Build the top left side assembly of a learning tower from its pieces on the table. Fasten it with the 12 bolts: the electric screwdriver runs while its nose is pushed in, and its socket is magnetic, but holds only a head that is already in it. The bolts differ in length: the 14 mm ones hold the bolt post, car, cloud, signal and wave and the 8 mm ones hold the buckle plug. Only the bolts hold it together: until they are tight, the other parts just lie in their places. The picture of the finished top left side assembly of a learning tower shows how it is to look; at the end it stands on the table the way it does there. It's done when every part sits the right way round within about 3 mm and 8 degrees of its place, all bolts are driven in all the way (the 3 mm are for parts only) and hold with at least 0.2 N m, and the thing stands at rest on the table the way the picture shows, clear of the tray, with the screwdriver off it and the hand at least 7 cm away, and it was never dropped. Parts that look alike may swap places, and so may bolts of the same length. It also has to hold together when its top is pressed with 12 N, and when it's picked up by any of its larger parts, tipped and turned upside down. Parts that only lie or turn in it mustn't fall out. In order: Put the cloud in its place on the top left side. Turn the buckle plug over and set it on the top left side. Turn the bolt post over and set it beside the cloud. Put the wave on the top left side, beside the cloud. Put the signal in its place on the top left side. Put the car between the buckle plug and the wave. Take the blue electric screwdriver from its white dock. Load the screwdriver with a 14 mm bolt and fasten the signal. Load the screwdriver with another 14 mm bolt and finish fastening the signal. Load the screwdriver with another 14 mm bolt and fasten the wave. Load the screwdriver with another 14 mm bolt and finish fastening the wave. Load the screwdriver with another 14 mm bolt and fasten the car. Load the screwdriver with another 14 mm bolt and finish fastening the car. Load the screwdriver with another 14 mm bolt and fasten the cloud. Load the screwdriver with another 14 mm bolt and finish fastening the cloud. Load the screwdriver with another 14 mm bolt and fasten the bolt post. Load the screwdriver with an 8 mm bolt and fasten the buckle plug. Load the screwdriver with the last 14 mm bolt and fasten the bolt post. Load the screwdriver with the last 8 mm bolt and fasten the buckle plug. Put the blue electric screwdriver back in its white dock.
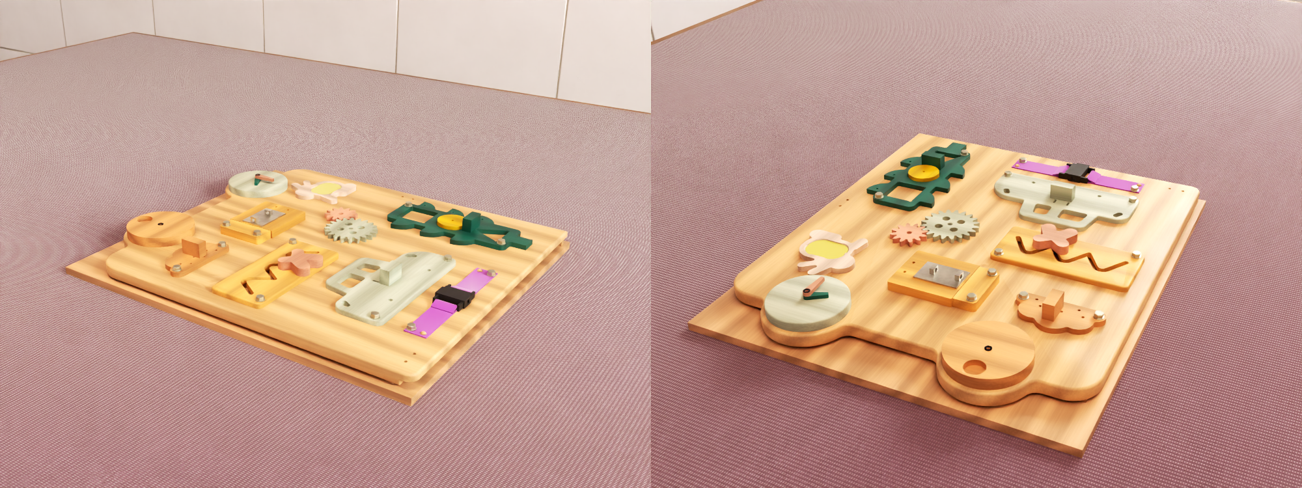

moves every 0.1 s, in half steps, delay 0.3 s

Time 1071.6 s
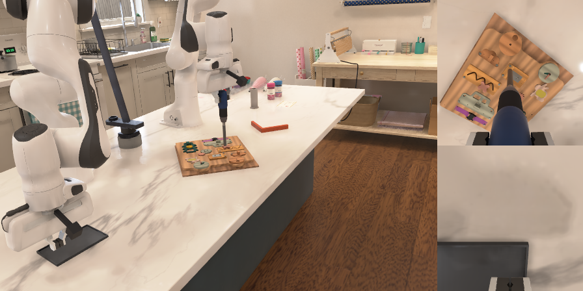C520 R397627451500600500438500421002e392489524 L499578588501600499432500426034e479479697

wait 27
R506498508503504497500 L496494490500498500500
R516496518506510494500 L490490476500494500500
R532494536513520490500 L478484456500488500500
R543492553521528487500 L469480440500484500500
R553488566525534485500 L461474426500482500500
R561486575529538484500 L458470417500478500500
